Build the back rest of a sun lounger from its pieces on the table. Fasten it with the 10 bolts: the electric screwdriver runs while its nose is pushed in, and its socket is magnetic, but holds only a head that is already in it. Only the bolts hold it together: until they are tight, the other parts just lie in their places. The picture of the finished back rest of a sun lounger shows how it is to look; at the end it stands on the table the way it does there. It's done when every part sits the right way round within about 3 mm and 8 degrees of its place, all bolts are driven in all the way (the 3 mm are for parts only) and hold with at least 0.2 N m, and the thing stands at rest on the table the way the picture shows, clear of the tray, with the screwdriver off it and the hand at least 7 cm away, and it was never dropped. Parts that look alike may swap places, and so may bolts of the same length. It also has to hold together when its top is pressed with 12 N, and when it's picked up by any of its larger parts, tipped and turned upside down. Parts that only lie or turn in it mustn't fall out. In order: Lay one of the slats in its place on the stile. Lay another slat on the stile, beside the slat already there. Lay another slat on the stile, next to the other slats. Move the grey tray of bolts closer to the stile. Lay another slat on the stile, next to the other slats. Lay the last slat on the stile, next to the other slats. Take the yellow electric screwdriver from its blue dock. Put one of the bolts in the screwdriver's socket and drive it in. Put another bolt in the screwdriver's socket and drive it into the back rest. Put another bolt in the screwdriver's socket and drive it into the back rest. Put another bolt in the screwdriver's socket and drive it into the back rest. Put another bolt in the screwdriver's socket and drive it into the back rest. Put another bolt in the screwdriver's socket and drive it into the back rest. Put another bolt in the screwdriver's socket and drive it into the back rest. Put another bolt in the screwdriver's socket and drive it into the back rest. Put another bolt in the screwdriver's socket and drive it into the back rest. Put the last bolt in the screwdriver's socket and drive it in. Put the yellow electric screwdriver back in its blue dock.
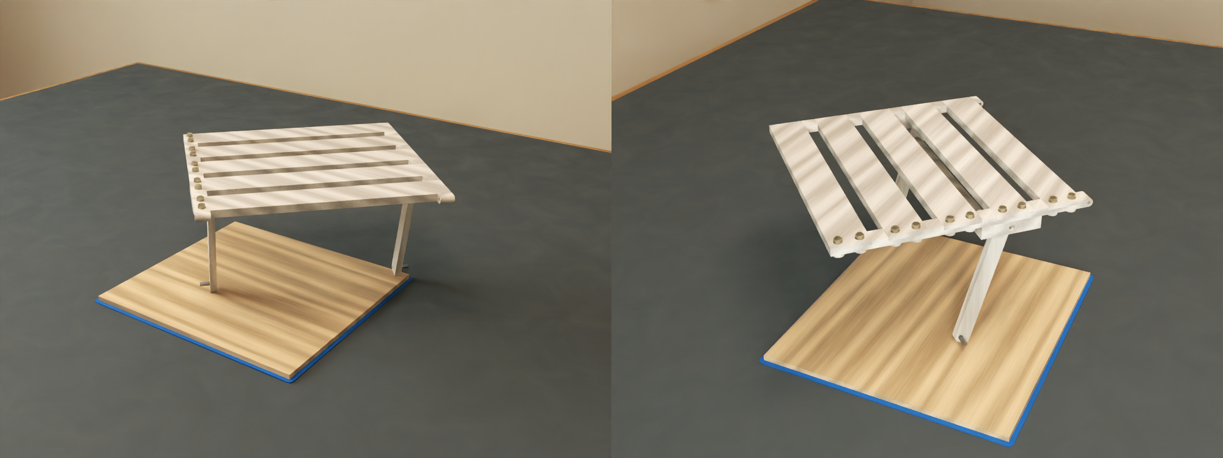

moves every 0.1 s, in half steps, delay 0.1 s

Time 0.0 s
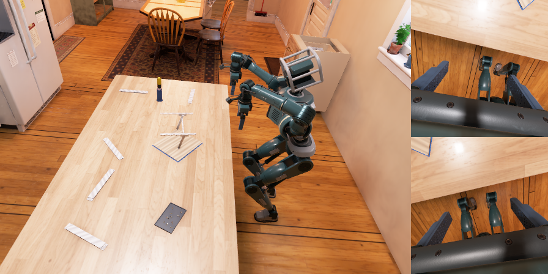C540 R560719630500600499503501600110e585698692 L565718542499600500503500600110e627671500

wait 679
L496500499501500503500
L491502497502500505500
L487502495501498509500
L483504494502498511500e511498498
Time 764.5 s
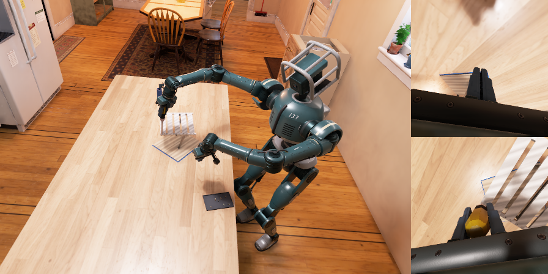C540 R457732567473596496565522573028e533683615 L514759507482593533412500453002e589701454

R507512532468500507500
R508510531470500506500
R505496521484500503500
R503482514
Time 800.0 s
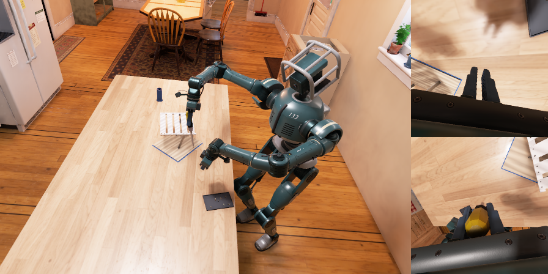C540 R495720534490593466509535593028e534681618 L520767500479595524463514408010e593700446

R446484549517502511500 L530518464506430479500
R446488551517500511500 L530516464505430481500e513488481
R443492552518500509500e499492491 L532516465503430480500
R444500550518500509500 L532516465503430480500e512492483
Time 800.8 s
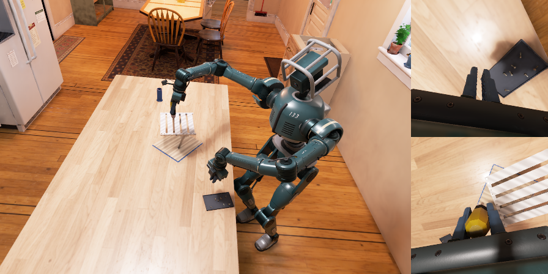C540 R471718556475597492506510599028e534676615 L533774484489599512567517428010e600698438

R481530517511500506500 L529520468498428487500
R493526508507500505500 L528522470496426488500e507494492
R499516502 L526524475496428488500
R500506500 L520526480495428490500
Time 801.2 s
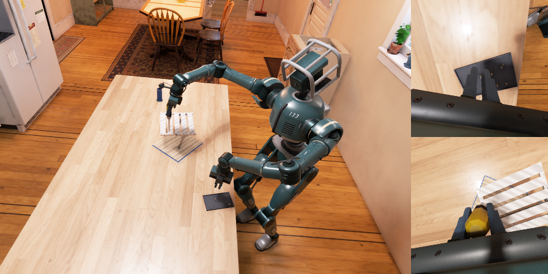C540 R466725560470596501505500600028e533678614 L541779477494600505598506481010e602697435

L517530483495430490500
L511530487496442492500
L507532492495458496500
L505528498496474499500
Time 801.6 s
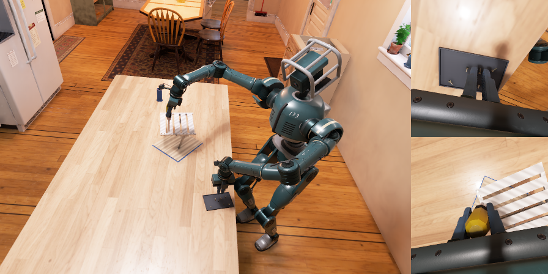C540 R466725560471596501505501600028e533678614 L544786473499600501596500528010e601700436

L502518501498488499500
L500508500
L500502500
hold
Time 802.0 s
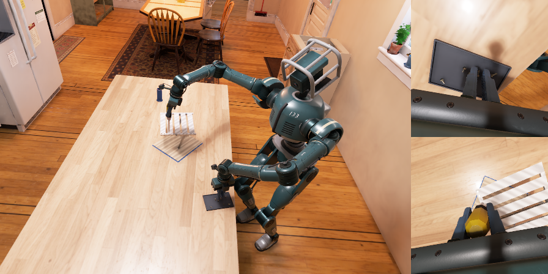C540 R466725560471596501505501600028e533678614 L544789473500600499593500536010e601701437

hold
hold
hold
hold
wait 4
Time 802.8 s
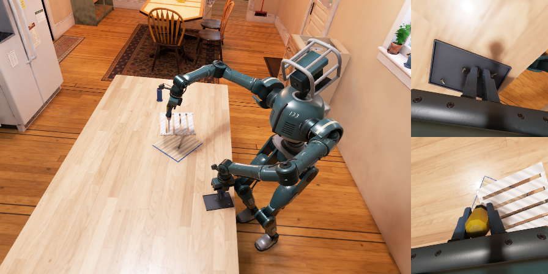C540 R466725560471596501505501600028e533678614 L544789473500600499593500536010e601701437

hold
hold
hold
hold
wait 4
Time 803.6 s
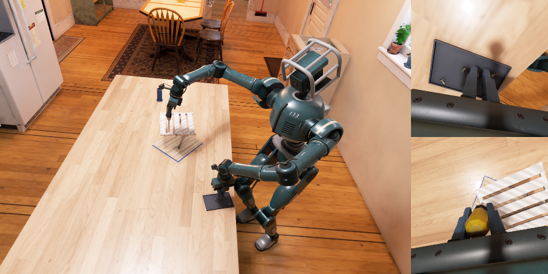C540 R466725560471596501505501600028e533678614 L544789473500600499593500536010e601701437

hold
hold
hold
hold
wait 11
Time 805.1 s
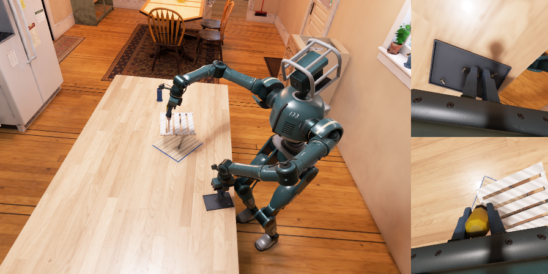C540 R466725560471596501505501600028e533678614 L544789473500600499593500536010e601701437

hold
hold
hold
hold
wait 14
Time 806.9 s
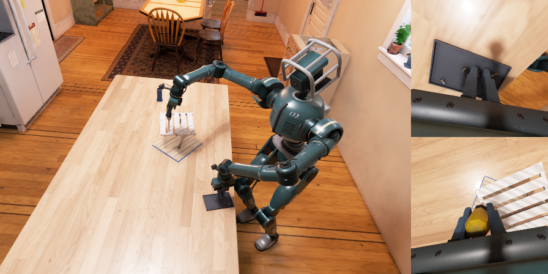C540 R466725560471596501505501600028e533678614 L544789473500600499593500536010e601701437

hold
hold
hold
hold
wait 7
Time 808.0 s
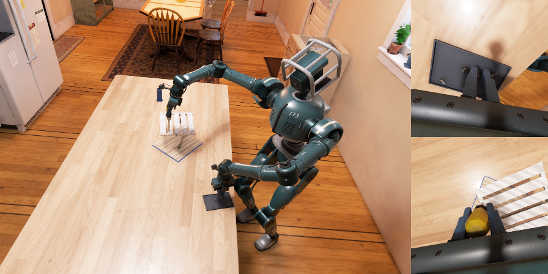C540 R466725560471596501505501600028e533678614 L544789473500600499593500536010e601701437

R502502501 L500506500
R502508501 L500512500500496500500
R502510501 L501514498
R500508500 L501514498500498500500
R501506498 L500512500
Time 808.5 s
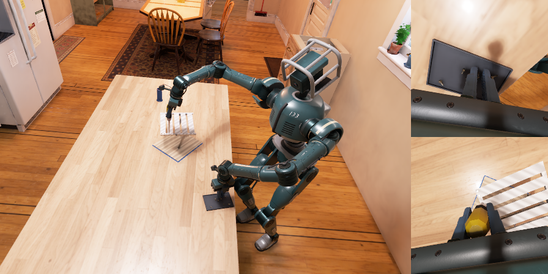C540 R466727560471596501505501600028e533679614 L544792473500600499593500537010e601703437

R501506498 L500508500
L500504500
R500500500
hold
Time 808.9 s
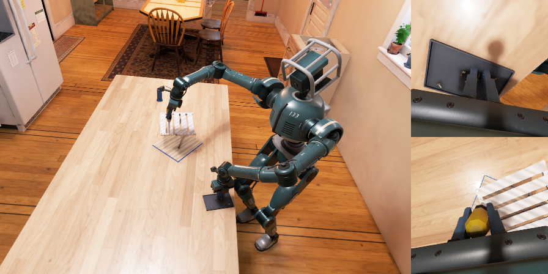C540 R466728560471596501505501600028e533679614 L544793473500600499593500538010e601704438

hold
hold
hold
hold
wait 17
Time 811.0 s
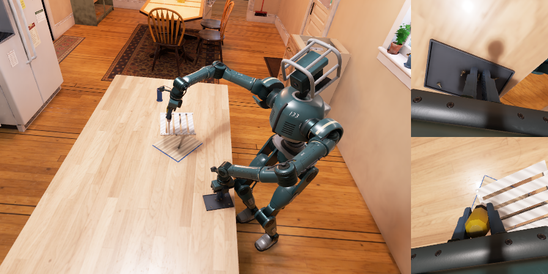C540 R466729560471596501505501600028e533679614 L544793473500600499593500538010e601704438

hold
hold
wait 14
L500502500500500500490
R502500501
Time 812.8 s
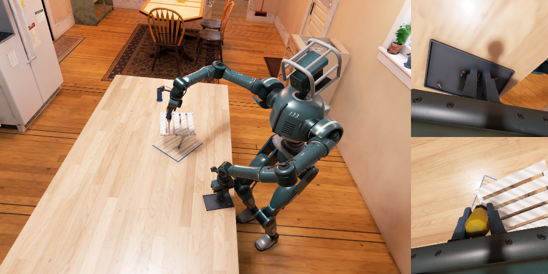C540 R466729560471596501505501600028e533679614 L544793473500600499593500538010e601704438

R504500501
R502502501
R502502501 L500502500
R500504500
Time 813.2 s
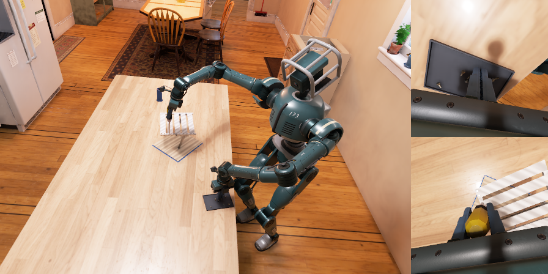C540 R466729560470595501505501600028e533679614 L544793473500600499593500538002e601704438

R500504500501500498500
R500504500
R500506500
R500510500
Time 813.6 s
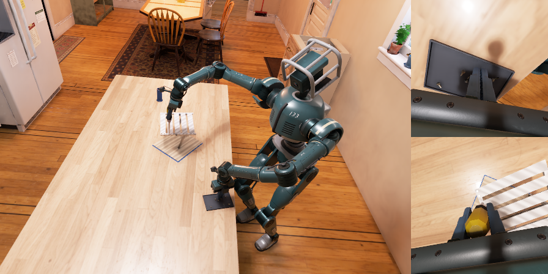C540 R466729560470595501505501600028e533679614 L544793473500600499593500538002e601704438

R500512500
hold
R500512500
hold
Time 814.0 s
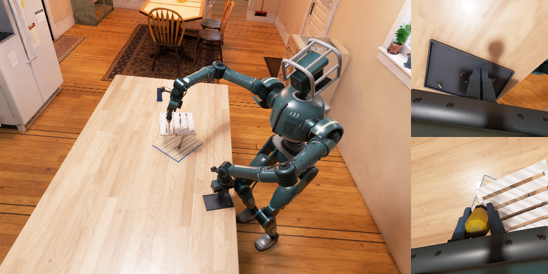C540 R466730560470595501505501600028e533680614 L544793473500600499593500538002e601704438

hold
hold
hold
hold
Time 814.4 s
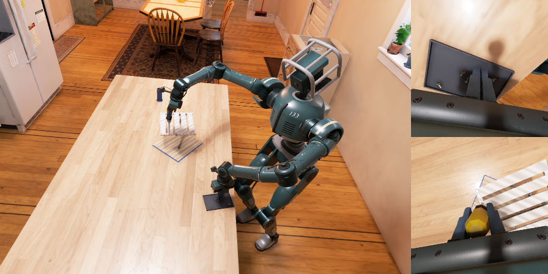C540 R466730560470595501505500600028e533680614 L544793473500600499593500538002e601704438

hold
hold
hold
hold
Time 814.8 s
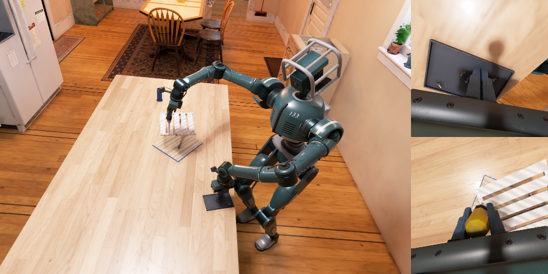C540 R466730560470595501505500600028e533680614 L544793473500600499593500538002e601704438

hold
hold
hold
hold
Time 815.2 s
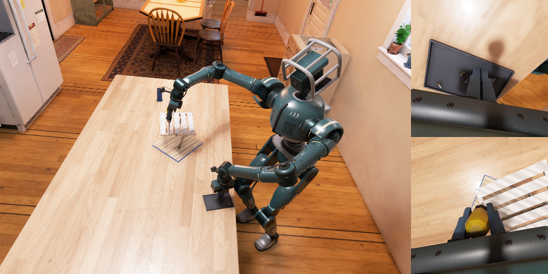C540 R466730560470595501505500600028e533680614 L544793473500600499593500538002e601704438

hold
hold
hold
hold
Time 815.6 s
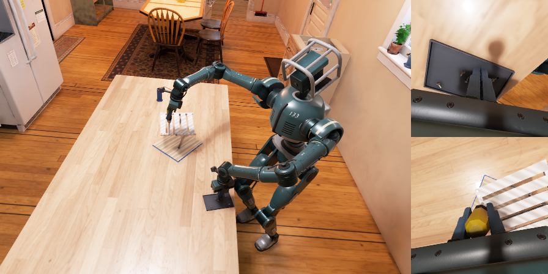C540 R466730560470595501505500600028e533680614 L544793473500600499593500538002e601704438

hold
hold
hold
hold
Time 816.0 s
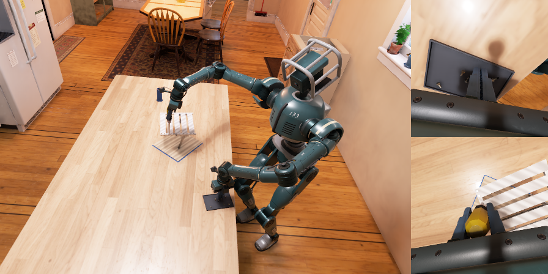C540 R466730560470595501505500600028e533680614 L544793473500600499593500538002e601704438

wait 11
L500498500
L500492500
L497480501502506501500
L497470503506516502500
L494466504507530505500
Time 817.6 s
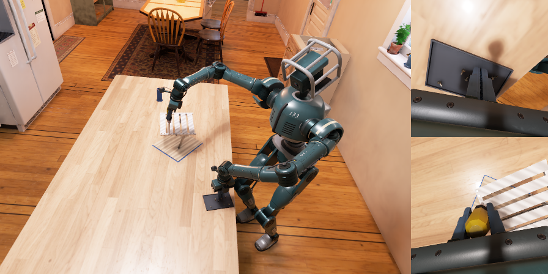C540 R466730560470595501505500600028e533680614 L544791473500600500593500536002e601703437

R500510500 L490466509510548508500
L486466516513560511500
L484470520514564514500
R500510500 L479472524513568517500
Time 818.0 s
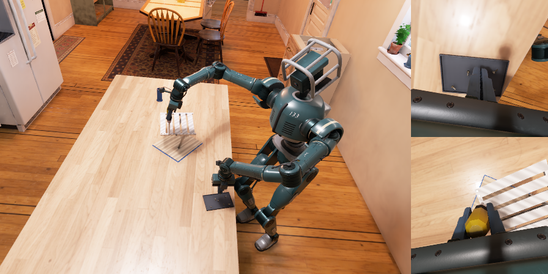C540 R466730560470595501505500600028e533680614 L542784475495600508600504504002e604700434

L475474527512568519500
R500512500 L473476528510568520500
L470476530508568524500
L470478532508566526500
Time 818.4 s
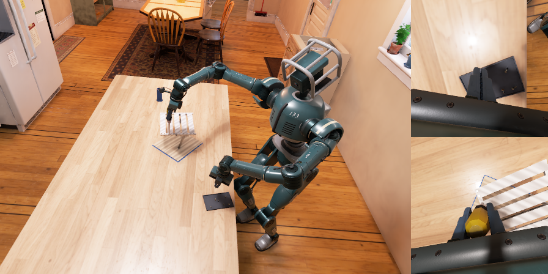C540 R466731560470595501505500600028e533680614 L537778481489597521587520455002e605701433

R500512500 L471480532507564528500
L470480532506564530500
L469480533505564534500
L469482533502564535500
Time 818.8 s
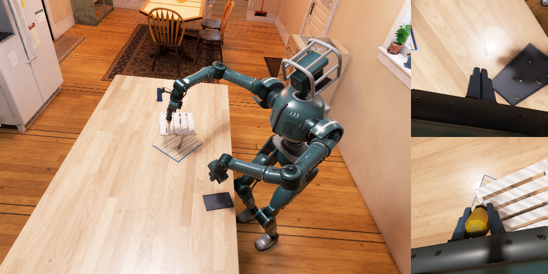C540 R466731560470595501505500600028e533680614 L531773488482593533550537422002e604704434

L468482535502562535500
L468482535502560537500
L469482533500560540500
L469482533500558542500
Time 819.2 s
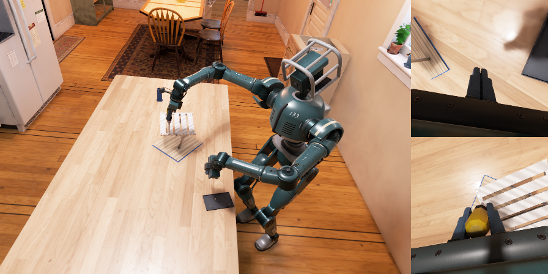C540 R466731560470595501505500600028e533680614 L524768495476587544498545411002e603708436

L471482534499556544500
L473482533498556546500
L475482529498554546500
L478482526496550547500
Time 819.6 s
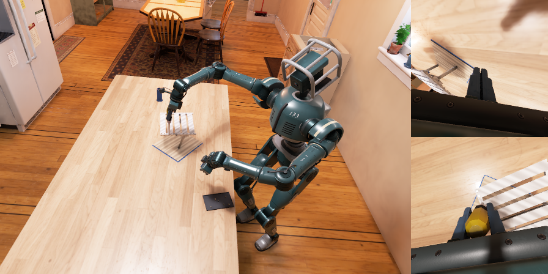C540 R466731560470595501505500600028e533680614 L518764503470578555447534422002e601713440

L481482523496548547500
L485484518496540541500
L490488511497528531500
L494492506498516518500
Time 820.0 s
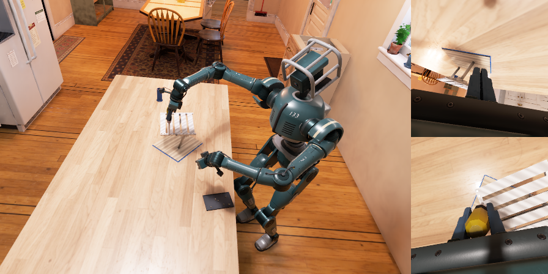C540 R466731560470596501505500600028e533680614 L514760507466570564416508446002e601717442

L497498501499506508500
hold
L500502500
hold
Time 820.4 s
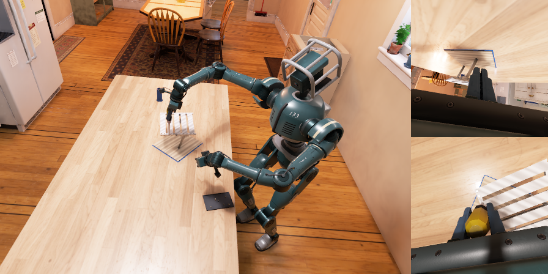C540 R466731560470596501505500600028e533680614 L513759508465567565412500452002e601718442

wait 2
R499510502499500497500
R497508509491500495500
R491506518483500489500
R489508526474500484500
